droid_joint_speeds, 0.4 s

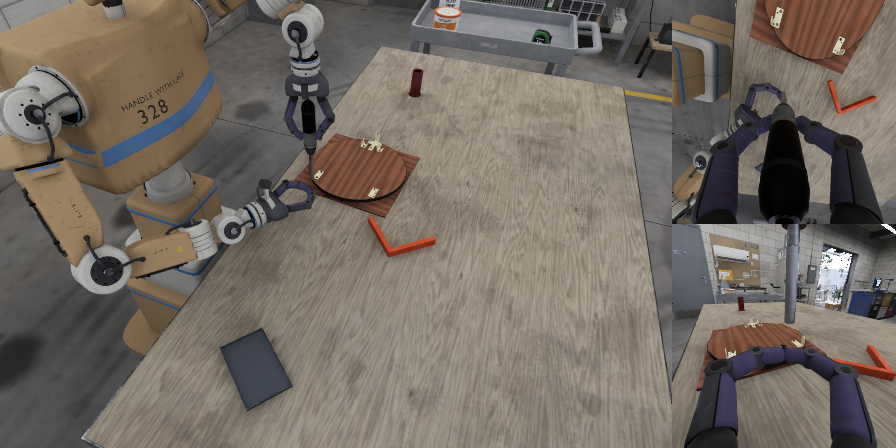R joints 26 21 -72 92 9 5 120, 400 74 106, 50 87 0, 87 -50 0, 0, tips 0 -7 130, 0 6 131. L joints 128 2 -110 86 -71 35 12, 403 77 268, 4 -4 -100, 95 30 2, 23, tips 0 20 146, 0 -20 146. Torso joints 470. Base. Camera 762 -677 824, -25 65 -71, 93 37 1

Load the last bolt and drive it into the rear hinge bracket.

[0.02, -0.09, 0.00, -0.09, -0.01, 0.01, 0.00, 1.00, 0.000, 0.000, 0.000, 0.000, 0.000, 0.000, 0.00, 0.00, 0.00, 0.00, 0.00, 0.00, 0.00, 0.93, 0.000, 0.000, 0.000, 0.000, 0.000, 0.000, 0.000, 0.000, 0.000, 0.000]
